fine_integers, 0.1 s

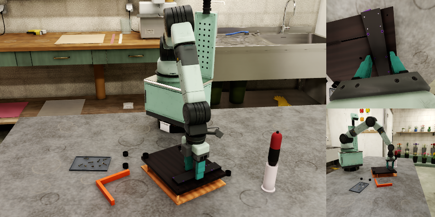R 364 348 72, -1 0 -100, 34 94 -1, 52. Camera 1141 840 712, -71 -58 -40, -63 78 0
36384,34797,7202,-5448,-30825,64,5195

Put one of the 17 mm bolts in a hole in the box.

36651,33914,9397,-5422,-30660,375,5195
